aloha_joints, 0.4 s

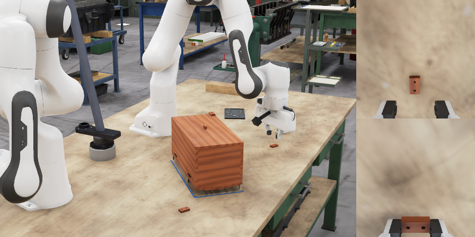R joints -39 20 -25 153 45 12 16, 166 -732 34, 0 -1 -100, -83 55 0, 30. L joints -10 22 5 139 -1 21 56, 541 398 55, -2 -3 -100, -87 49 0, 43. Camera 1131 -1455 757, -46 83 -32, 88 48 -1
[-0.172, 0.376, 0.082, 2.425, -0.014, 0.361, 0.976, 0.54, -0.686, 0.352, -0.432, 2.674, 0.790, 0.201, 0.283, 0.38]

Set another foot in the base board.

[-0.141, 0.403, 0.046, 2.418, -0.055, 0.322, 1.010, 0.54, -0.687, 0.351, -0.432, 2.674, 0.790, 0.202, 0.283, 0.01]
